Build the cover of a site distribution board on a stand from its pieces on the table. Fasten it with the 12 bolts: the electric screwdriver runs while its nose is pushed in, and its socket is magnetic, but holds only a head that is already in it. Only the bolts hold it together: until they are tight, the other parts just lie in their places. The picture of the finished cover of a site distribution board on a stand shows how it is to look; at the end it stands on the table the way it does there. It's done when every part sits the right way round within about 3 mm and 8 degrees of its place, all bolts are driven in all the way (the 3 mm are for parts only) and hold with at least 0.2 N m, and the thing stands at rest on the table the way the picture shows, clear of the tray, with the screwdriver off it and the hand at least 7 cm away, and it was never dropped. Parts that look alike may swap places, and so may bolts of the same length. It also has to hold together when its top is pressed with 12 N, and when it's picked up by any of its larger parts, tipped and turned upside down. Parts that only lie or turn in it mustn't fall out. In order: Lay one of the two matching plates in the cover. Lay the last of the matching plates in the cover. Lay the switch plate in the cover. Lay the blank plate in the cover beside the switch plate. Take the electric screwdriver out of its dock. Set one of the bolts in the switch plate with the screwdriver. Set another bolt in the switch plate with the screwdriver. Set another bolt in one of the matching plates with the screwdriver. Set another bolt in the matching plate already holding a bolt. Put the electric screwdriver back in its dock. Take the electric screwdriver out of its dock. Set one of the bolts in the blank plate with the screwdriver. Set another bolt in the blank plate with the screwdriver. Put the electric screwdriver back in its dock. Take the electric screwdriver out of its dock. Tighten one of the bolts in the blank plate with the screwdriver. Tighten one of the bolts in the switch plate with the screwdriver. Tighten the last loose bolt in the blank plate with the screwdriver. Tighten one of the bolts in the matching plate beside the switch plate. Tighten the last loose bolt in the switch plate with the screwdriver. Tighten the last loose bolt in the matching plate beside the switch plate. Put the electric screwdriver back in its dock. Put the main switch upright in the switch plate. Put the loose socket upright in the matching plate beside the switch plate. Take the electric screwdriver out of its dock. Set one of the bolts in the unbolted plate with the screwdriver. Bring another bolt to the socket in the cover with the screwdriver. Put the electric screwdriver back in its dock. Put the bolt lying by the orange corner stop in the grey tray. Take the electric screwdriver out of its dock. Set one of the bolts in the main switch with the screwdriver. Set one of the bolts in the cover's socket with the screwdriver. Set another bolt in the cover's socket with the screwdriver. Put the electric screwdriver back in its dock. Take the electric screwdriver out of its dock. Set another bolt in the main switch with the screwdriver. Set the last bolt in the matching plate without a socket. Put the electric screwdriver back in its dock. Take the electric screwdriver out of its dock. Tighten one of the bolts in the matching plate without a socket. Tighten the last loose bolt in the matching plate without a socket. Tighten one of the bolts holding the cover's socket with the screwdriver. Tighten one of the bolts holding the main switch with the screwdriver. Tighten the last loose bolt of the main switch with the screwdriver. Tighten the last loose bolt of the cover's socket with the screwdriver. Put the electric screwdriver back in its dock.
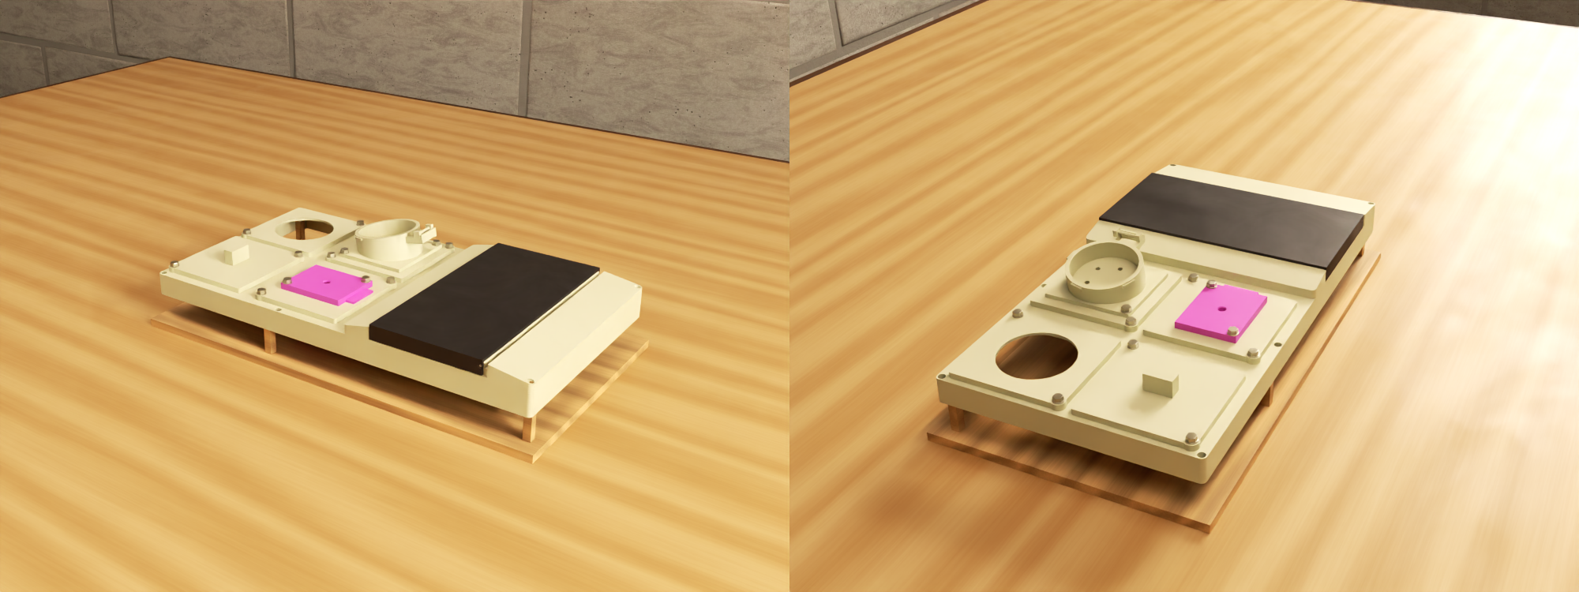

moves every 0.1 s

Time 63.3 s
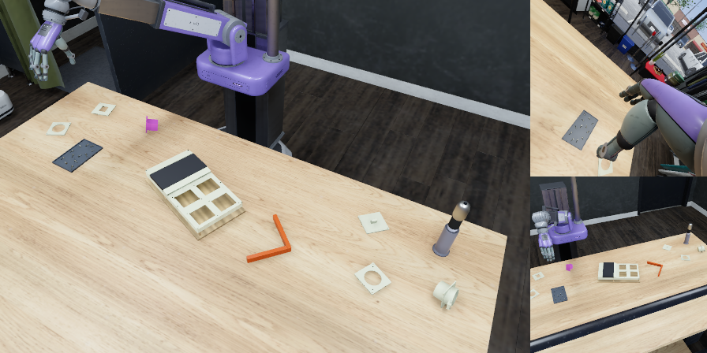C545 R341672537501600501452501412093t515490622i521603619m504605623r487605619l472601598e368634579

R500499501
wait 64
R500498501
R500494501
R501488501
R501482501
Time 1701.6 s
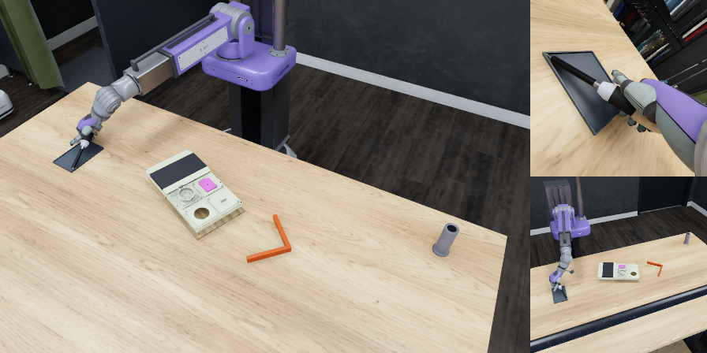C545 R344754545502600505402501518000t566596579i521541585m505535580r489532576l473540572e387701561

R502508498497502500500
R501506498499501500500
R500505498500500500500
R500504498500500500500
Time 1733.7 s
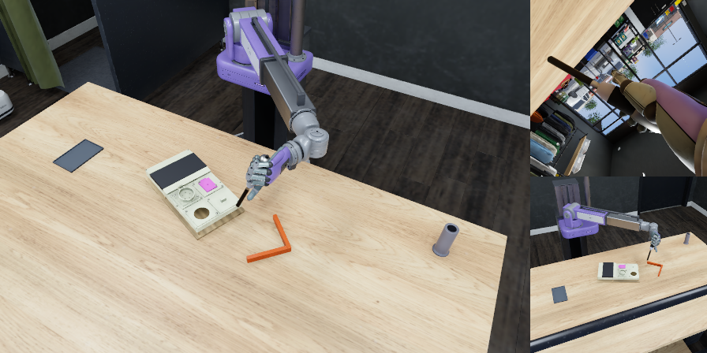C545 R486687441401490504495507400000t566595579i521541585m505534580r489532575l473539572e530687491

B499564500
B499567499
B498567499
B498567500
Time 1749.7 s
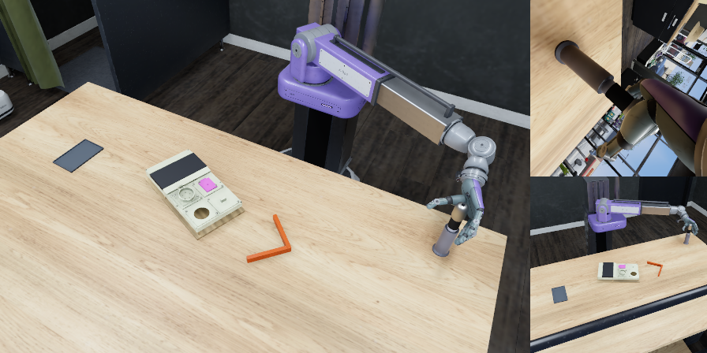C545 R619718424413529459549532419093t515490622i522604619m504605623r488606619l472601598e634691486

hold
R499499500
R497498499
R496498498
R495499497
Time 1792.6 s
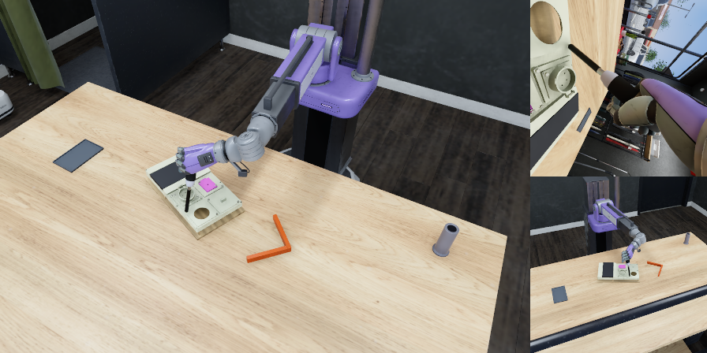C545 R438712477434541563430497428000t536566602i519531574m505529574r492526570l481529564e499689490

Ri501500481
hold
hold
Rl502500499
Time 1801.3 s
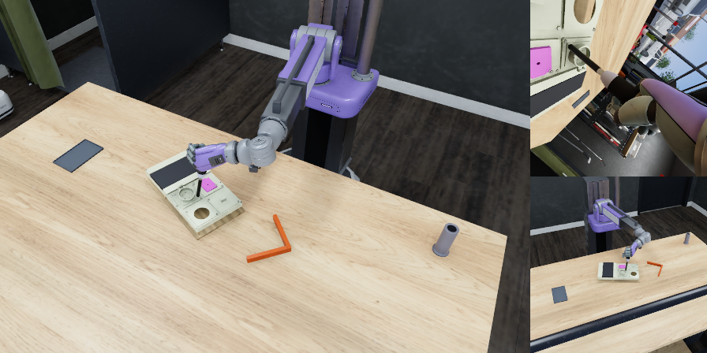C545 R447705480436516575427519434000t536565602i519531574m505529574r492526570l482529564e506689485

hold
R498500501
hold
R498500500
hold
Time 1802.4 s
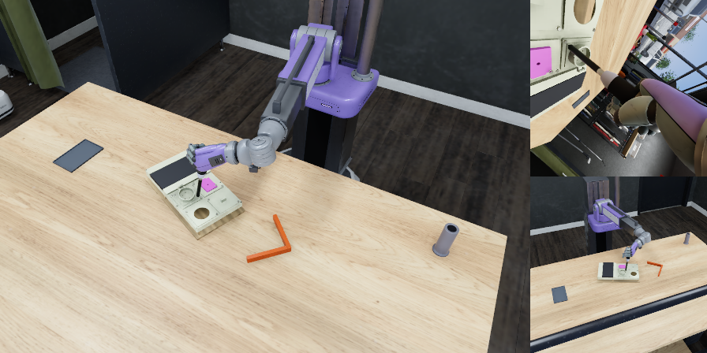C545 R447705480436516575428520434000t536565602i519531574m505529574r492526570l482529564e506688485

R490500501500500491500
R483501501500500487500
R481501501500500486500
R486502500500500489500
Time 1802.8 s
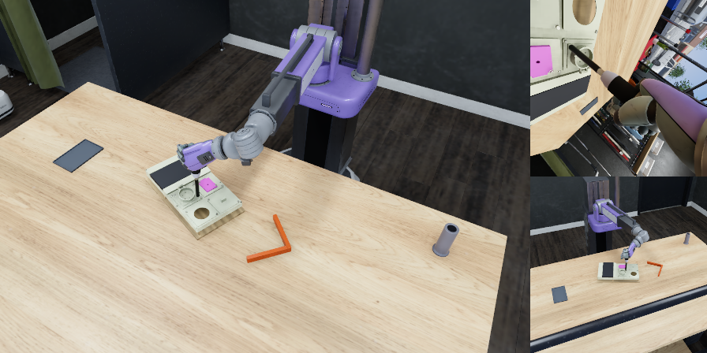C545 R440706480440527575432533434000t536565602i519531574m505529574r492526570l482529564e498682484

R493502501
R498502501
R500502502
hold
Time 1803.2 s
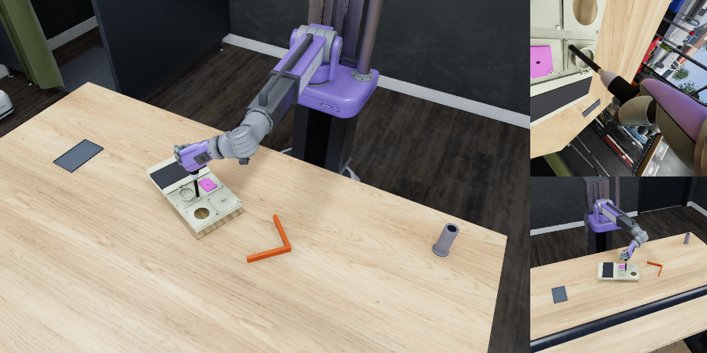C545 R439707480440528575433534434000t536565602i519531574m505529574r492526570l482529564e496681484

hold
R499501501
hold
R500501501t498504497
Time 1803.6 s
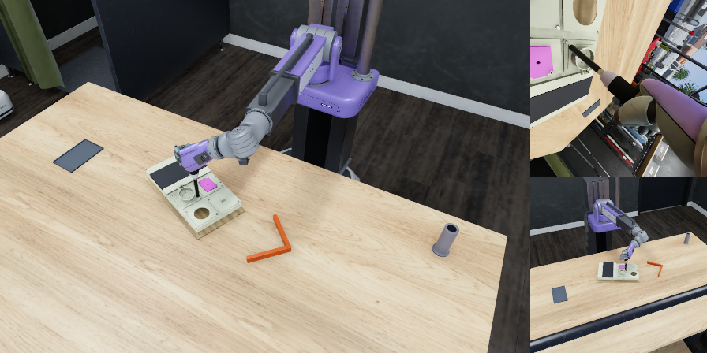C545 R439707480441529575433534434000t536565602i519531574m505529574r492526570l482529564e495681484

hold
hold
hold
hold
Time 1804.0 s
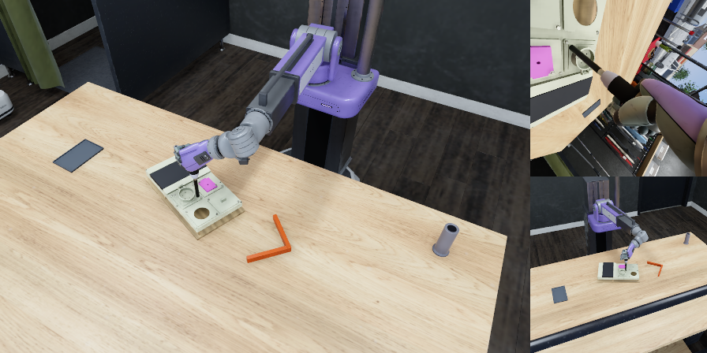C545 R439707480441529575433534434000t536566601i519531574m505529574r492526570l482529564e495681484

R500501501
R500502501
R500503501t498503499
hold
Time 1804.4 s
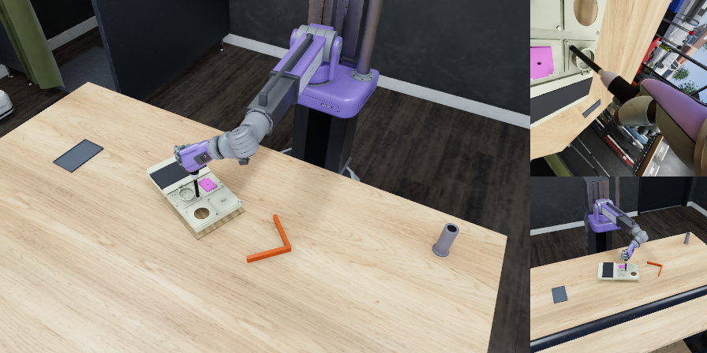C545 R439707480440529575433534434000t536566601i519531574m505529574r492526570l482529564e495682484

R499502501
R499502501i501500483
hold
R500502501t498503498
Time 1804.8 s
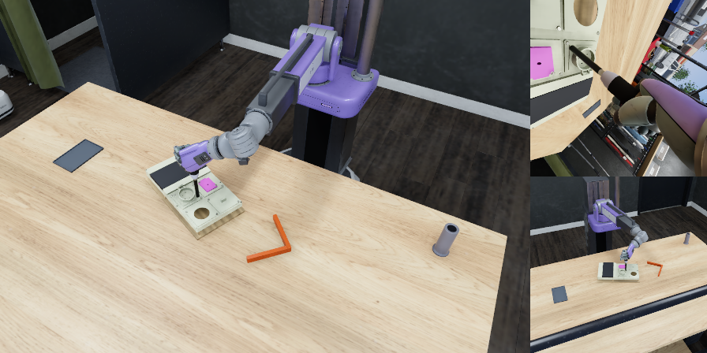C545 R439708480440529575433534434000t536565602i519531574m505529574r492526570l482529564e495682485

hold
R500502501
hold
R500503501
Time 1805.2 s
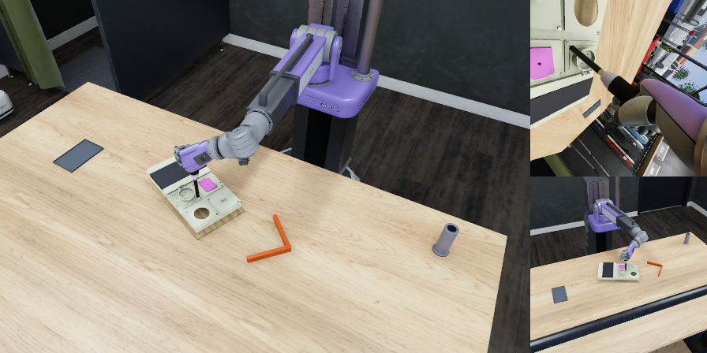C545 R439708480440529575433534434000t536565601i519531574m505529574r492526570l482529564e495682485

hold
hold
hold
hold
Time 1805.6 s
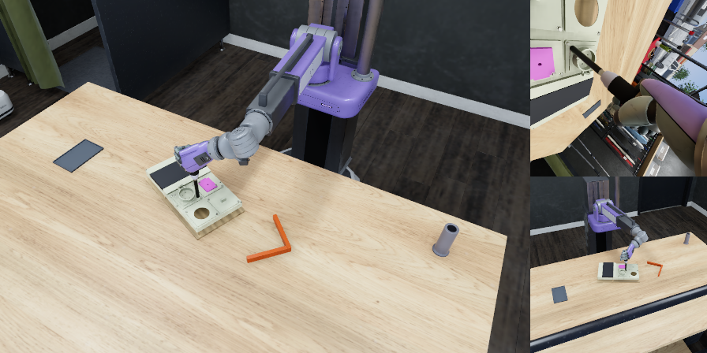C545 R439708480440529575433534434000t536565601i519531574m505529574r492526570l482529564e495682485

hold
hold
hold
hold
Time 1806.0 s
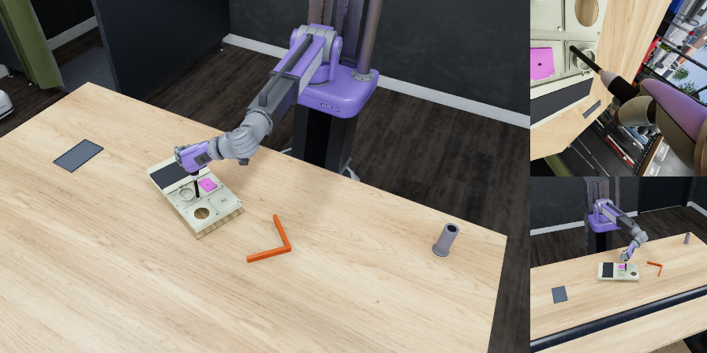C545 R439708480440529575433534434000t535565602i519531574m505529574r492526570l482529565e495682485

hold
hold
Rt499503498
R500501501
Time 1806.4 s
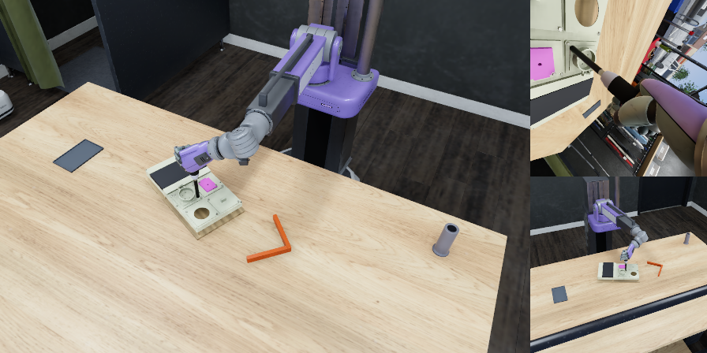C545 R439708480440529575433534434000t536565602i519531574m505529574r492526570l482529565e495682485

R500498500
R501496500t499504499
hold
Rt498504498
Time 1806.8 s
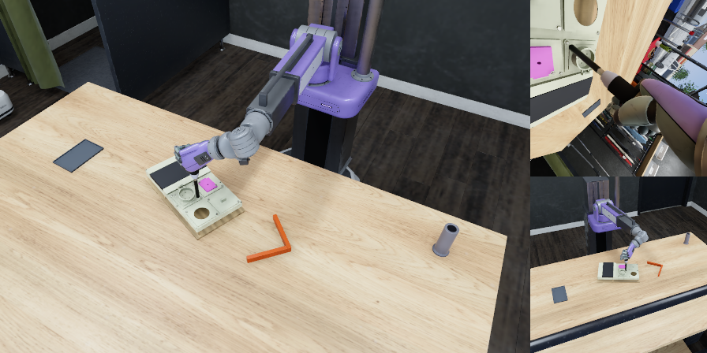C545 R439707480440528575433534434000t536565602i519531574m505529574r492526570l482529565e496682484

hold
hold
hold
R500500500
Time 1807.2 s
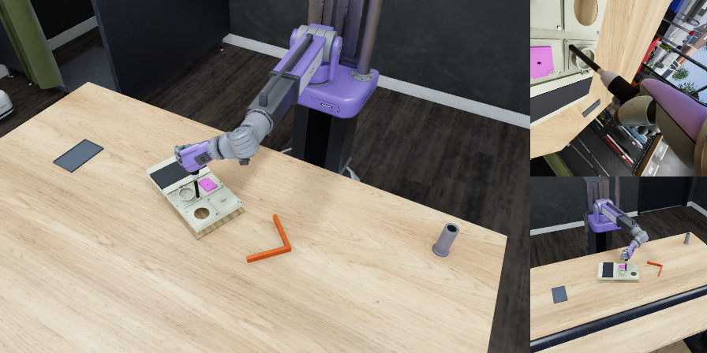C545 R439707480440528575433534434000t536565602i519531574m505529574r492526570l482529565e496682484

R501500499
hold
R500499501
R503499504497500503500
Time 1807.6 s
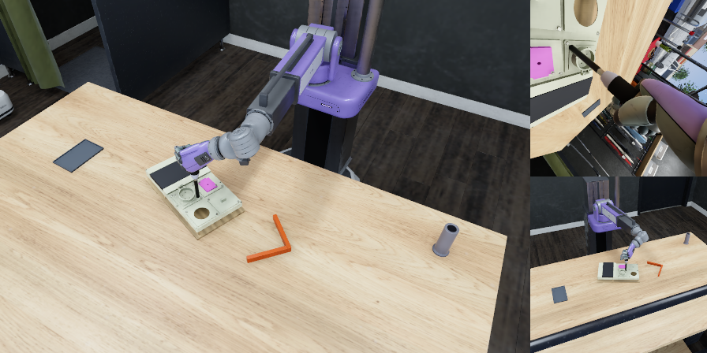C545 R440707480440528575433534434000t536565602i519531574m505529574r492526570l482529564e496682484

R508499508494500506500
R513500512491500509500
R514501514489500511500
R515503515489500512500
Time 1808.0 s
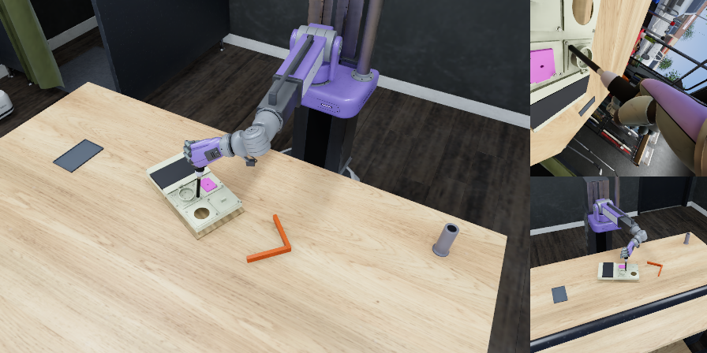C545 R445708484436528571429515431000t536565602i519531574m505529574r492526570l482529564e503686491

R515504514489500512500i500501483
R514504512490500511500
R511504509492500509500
R507502506
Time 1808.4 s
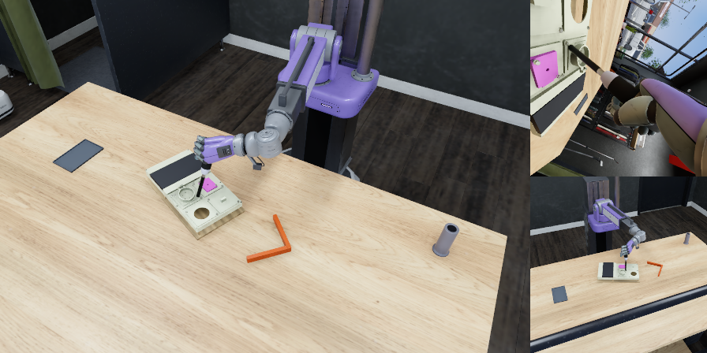C545 R450710489432527568429495430000t536565602i519531574m505529574r492526570l482529564e511693499

R502500503498501501500
R500498501
R500497501
R500497501
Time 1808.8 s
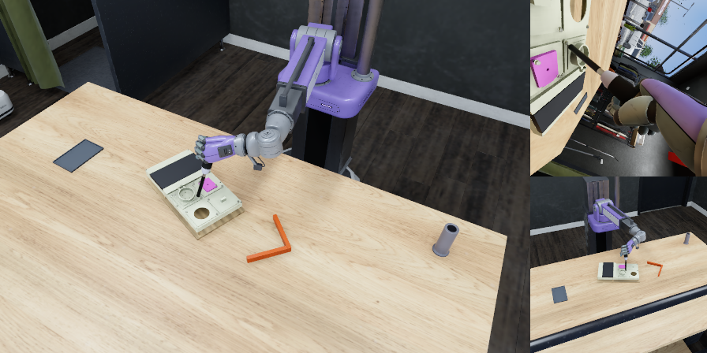C545 R450709489432527568428495431000t536565602i519531574m505529574r492526570l482529565e511693499

hold
hold
Rl503501498
Ri501500483
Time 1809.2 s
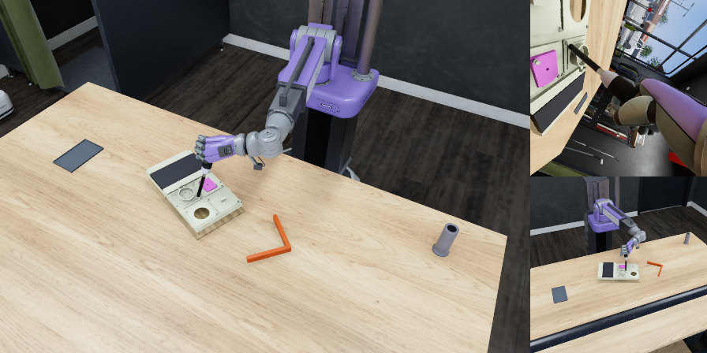C545 R450709489432527568428495431000t536565602i519531574m505529574r492526570l482529564e511693499

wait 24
Ri500500482
hold
hold
Rt498503499
hold
hold
hold
R500497501
R499493501
R499489501500500499500t498504498i501500482
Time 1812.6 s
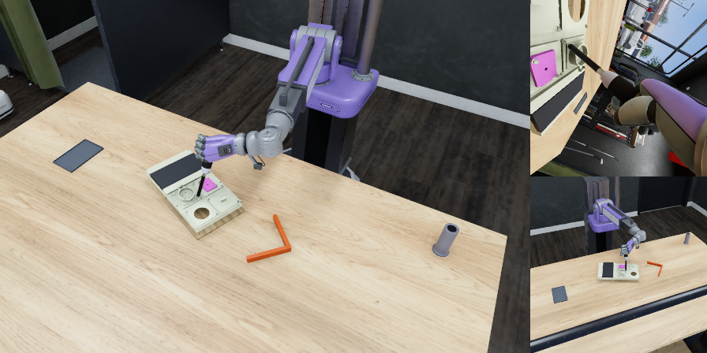C545 R450708489432527568428495431000t536565602i519531574m505529574r492526570l482529564e511692499

R498484501501500498500
R497484501502499495500
R496487502504499491500t498504497
R495492503506499487500
